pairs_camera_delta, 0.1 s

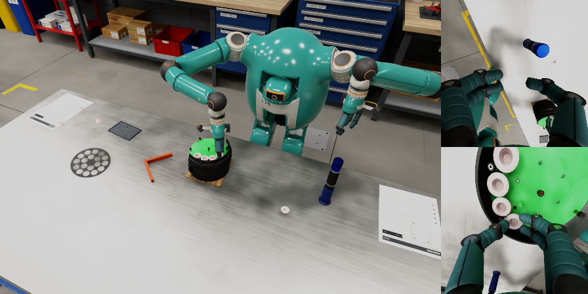R -4 20 1278, 3 80 60, 2 -61 80, 17, tips 0 -18 145, 12 16 146, -12 17 146. L 442 -61 1099, 1 74 67, -69 48 -53, 34, tips 0 26 130, 12 -25 130, -12 -25 130. Base. Camera 1007, -1 -74 -67

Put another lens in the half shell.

R: position x=+0 y=-3 z=-3 grip=+1 thumb thumb_x=+0 thumb_y=+0 thumb_z=+0 index index_x=+0 index_y=+0 index_z=+0 middle middle_x=+0 middle_y=+0 middle_z=+0 | L: grip=-1 thumb thumb_x=+0 thumb_y=-1 thumb_z=+0 index index_x=+0 index_y=+0 index_z=+0 middle middle_x=+0 middle_y=+0 middle_z=+0 | base forward=+0 left=+0 turn_left=+0.0
